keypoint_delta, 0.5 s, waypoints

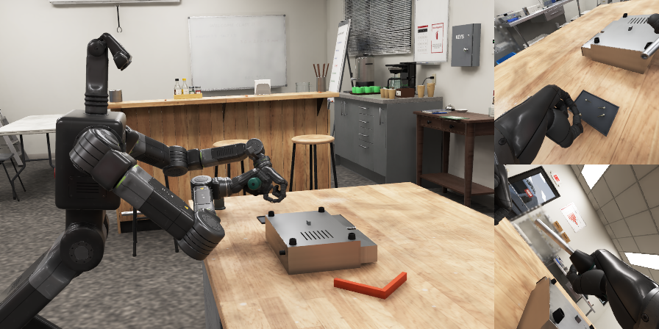R 66 399 1624, 84 53 -8, 53 -79 32, 0, tips 36 64 103, 19 34 74, 5 33 74, -9 29 71, -20 27 70. L 73 497 1859, -18 93 -33, -92 -5 38, 0, tips 18 -40 107, 19 -52 108, 7 -44 63, -10 -43 56, -22 -42 51. Base. Camera 1303, -1 19 98, 100 4 0

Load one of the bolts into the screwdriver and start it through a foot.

R504544573499501499499501500t498510493i501510478m499511479r499513475l497513475 L456474549528500483531499493t503481487i504518487m500500500r500500500l501501500 B500500500
